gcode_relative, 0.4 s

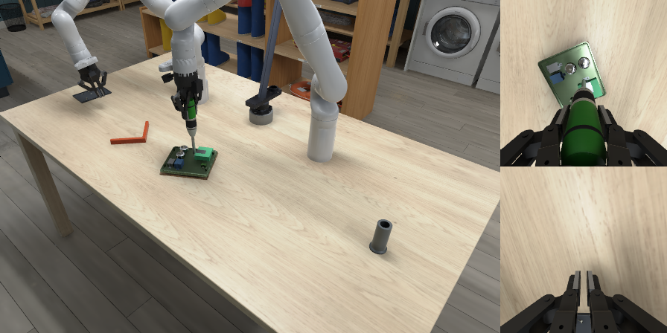R 385 -586 83, -17 15 -97, 95 -25 -20, 8. L 380 2 202, 0 0 -100, -99 -16 0, 39. Camera 1103 897 831, -60 -52 -61, -66 75 0

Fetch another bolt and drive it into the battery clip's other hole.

T1 G91 G1 X-20.2 Y-89.2 Z-7.0 A-15.7 B-0.8 C-7.5 S9.0
T2 G91 G1 X0.0 Y0.1 Z0.0 A0.0 B0.0 C0.0 S29.7
